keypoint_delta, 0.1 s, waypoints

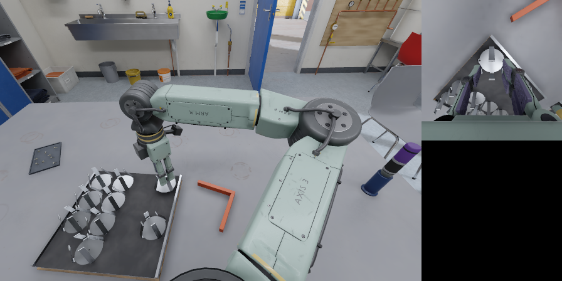R -148 448 352, 0 100 0, 65 0 -76, 43. Base. Camera 550, 0 67 74, 100 0 0

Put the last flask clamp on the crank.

R501509502502500492494499500 B500500500
